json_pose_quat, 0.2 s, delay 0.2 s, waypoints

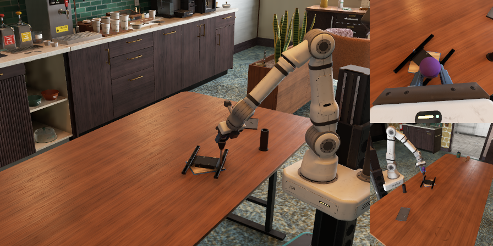R 315 -324 154, -10 -61 -79, -99 16 0, 37. Base. Camera 1498 866 930, -59 -71 -39, -77 64 0
{"arm": {"position": [0.315, -0.324, 0.154], "rotation": [0.249, 0.614, -0.719, 0.210], "gripper": 0.037}, "base": [0.000, 0.000, 0.000]}

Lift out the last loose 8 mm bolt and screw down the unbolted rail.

{"arm": {"position": [0.314, -0.324, 0.151], "rotation": [0.249, 0.611, -0.722, 0.210], "gripper": 0.027}, "base": [0.001, 0.000, 0.000]}
